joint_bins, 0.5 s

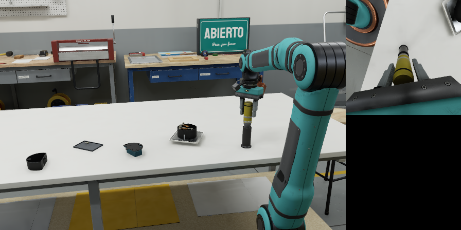R joints 4 -18 121 0 78 46, 465 -28 161, 0 0 -100, 77 64 0, 48. Camera -814 509 607, 94 -15 -32, -16 -99 -2

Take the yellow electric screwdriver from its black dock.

128 128 129 128 126 128 111
